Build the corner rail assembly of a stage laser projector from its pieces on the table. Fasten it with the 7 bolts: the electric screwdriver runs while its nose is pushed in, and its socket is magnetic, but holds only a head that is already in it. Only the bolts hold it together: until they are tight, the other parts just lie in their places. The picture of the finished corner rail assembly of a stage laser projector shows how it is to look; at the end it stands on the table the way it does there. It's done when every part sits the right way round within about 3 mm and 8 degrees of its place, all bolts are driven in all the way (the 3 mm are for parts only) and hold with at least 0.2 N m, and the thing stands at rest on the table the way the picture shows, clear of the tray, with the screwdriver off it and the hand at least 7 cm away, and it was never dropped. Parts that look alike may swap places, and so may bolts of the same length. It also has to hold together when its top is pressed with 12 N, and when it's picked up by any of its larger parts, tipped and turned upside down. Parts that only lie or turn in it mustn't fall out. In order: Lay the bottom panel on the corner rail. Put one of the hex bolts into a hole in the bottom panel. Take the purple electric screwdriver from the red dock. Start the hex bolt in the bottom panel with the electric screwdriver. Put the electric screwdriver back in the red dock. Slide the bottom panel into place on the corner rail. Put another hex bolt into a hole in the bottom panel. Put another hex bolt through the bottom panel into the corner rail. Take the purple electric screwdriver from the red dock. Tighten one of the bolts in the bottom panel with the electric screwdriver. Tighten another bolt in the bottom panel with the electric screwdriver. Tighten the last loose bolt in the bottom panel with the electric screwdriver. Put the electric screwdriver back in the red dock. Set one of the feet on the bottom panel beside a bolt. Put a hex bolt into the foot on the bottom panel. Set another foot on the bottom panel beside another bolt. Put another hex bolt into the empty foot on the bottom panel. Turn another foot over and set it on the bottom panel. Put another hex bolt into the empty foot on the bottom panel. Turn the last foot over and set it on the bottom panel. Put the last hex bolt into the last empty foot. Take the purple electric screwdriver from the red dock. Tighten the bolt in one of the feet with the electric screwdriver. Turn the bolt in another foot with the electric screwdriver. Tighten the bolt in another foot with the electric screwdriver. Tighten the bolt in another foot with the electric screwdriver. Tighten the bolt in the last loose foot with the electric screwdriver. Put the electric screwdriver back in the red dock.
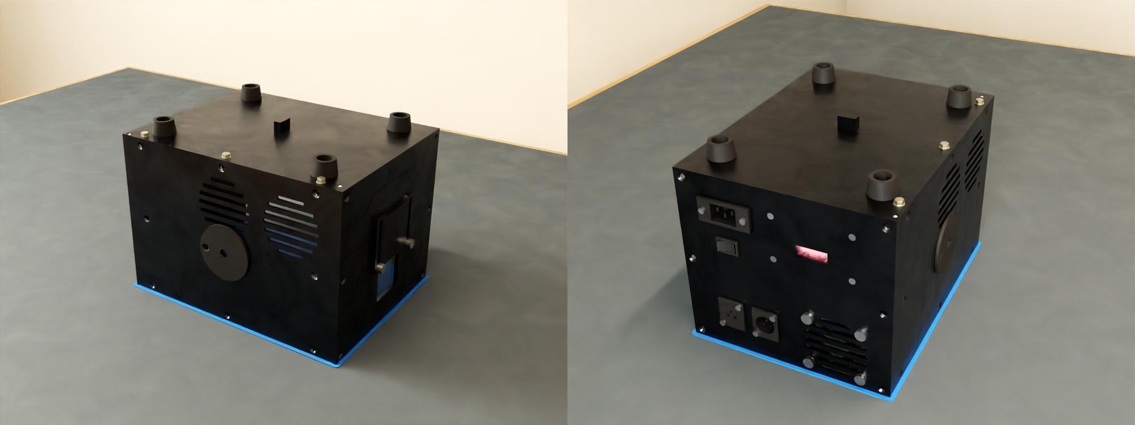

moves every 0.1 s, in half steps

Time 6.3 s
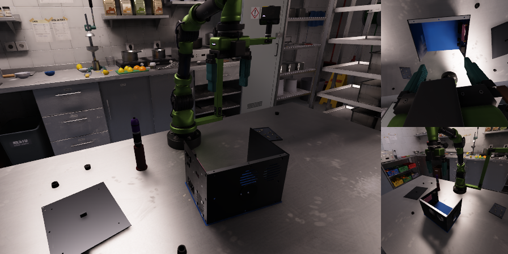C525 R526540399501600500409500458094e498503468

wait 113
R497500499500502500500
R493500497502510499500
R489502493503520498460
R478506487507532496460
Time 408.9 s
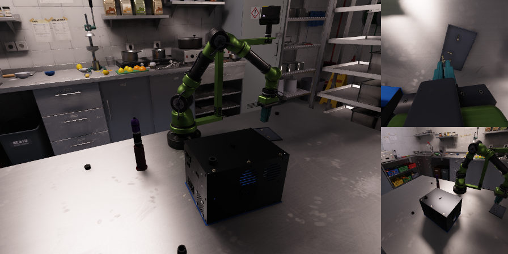C525 R589608494493600504586504550007e528511478

R477442451504554514500
R475450452504556514500
R476456453504558514500
R476462456504558514500
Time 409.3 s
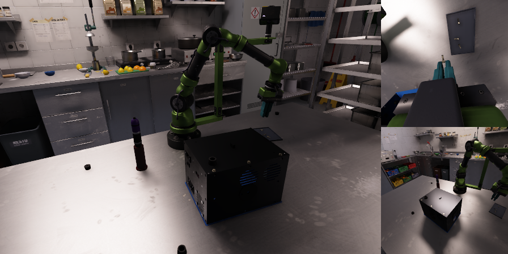C525 R584597484486598511599512511007e522508477

R474468457504558514500
R475470459504558514500
R474472462505558516500
R475474463507556515500
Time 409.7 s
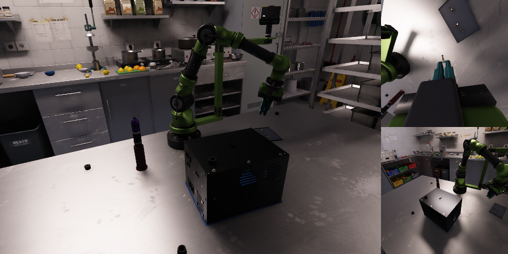C525 R579591475483596522592523469007e518507475

R475476463507556515500
R474478464508558516500
R476480468508558516500
R479480469508556516500
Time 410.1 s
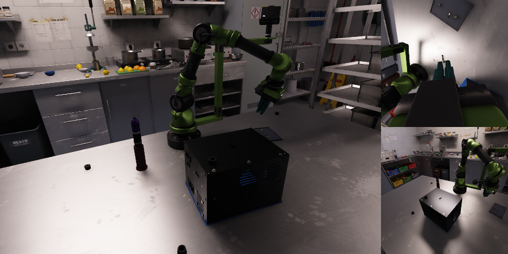C525 R574587469484593532572533439007e515506474

R480480470509556515500
R480482470509556515500
R480484470510558517500
R481484472512558516500
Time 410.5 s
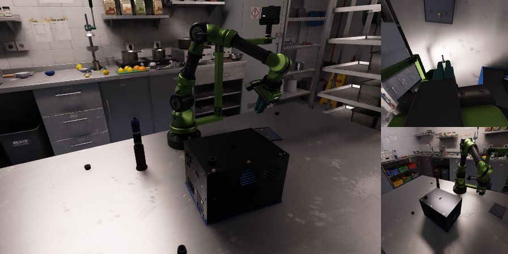C525 R570582462491588546532546417007e512505472

R482484471512556516500
R484484470514554515500
R484486470514556515500
R485486472514556515500
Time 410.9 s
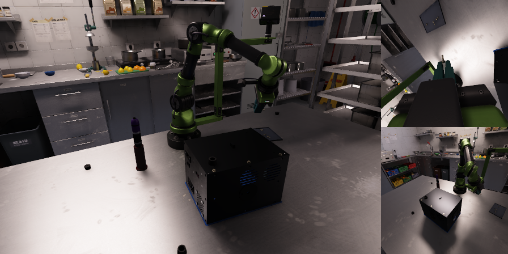C525 R567579456501583555496555417007e510505470

R485486472517556516500
R486486469518554515500
R485488467520554514500
R486488466520554514500
